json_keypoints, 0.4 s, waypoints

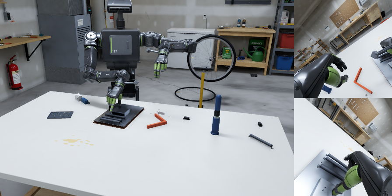R 578 -27 837, 14 -11 -98, 88 -44 18, 70, tips 15 -12 123, 16 101 125, 6 43 75, -10 40 66, -21 39 59. L 521 238 1027, 33 -10 -94, -91 24 -34, 16, tips 15 -32 124, 24 -62 126, 7 -62 125, -10 -40 66, -21 -39 59. Base. Camera 2054 77 1476, -93 6 -36, 6 100 0
{"right": {"points": [561.0, -14.2, 955.3, 538.8, -7.8, 829.3, 617.8, -47.1, 845.3], "thumb": [14.8, -12.3, 122.9], "index": [15.6, 101.4, 125.1], "middle": [5.9, 43.3, 74.6], "ring": [-9.8, 40.1, 65.7], "little": [-21.3, 39.1, 59.4]}, "left": {"points": [481.7, 249.4, 1139.6, 504.6, 242.2, 1020.7, 537.0, 233.5, 1032.8], "thumb": [15.0, -31.6, 124.1], "index": [23.8, -62.5, 125.9], "middle": [6.6, -62.0, 125.4], "ring": [-9.9, -40.0, 65.7], "little": [-21.4, -39.1, 59.5]}, "base": [0.0, 0.0, 0.000]}

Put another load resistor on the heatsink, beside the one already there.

{"right": {"points": [564.6, -17.6, 963.8, 537.7, -16.5, 838.4, 624.3, -39.5, 852.4], "thumb": [14.8, -12.5, 123.2], "index": [16.4, 105.8, 123.8], "middle": [5.9, 43.2, 74.5], "ring": [-9.9, 40.3, 65.8], "little": [-21.2, 39.1, 58.9]}, "left": {"points": [482.0, 248.8, 1139.9, 504.3, 241.9, 1020.7, 537.3, 233.0, 1033.0], "thumb": [14.9, -31.7, 124.1], "index": [23.4, -62.9, 125.9], "middle": [6.6, -61.0, 125.4], "ring": [-9.9, -40.0, 65.4], "little": [-21.0, -39.8, 58.0]}, "base": [0.1, 0.3, 0.000]}
